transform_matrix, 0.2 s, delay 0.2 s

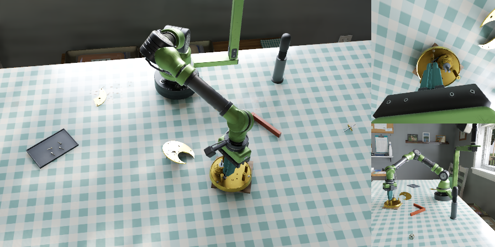R 459 118 822, 5 -9 -99, -84 -54 0, 2. Camera 1229 -98 1974, -64 7 -76, 11 99 0
matrix: 0.537 -0.842 0.055 0.459 -0.838 -0.540 -0.085 0.118 0.101 0.000 -0.995 0.822; gripper: 0.002

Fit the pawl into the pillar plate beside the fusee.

matrix: 0.537 -0.842 0.055 0.459 -0.838 -0.540 -0.085 0.117 0.101 -0.001 -0.995 0.819; gripper: 0.000
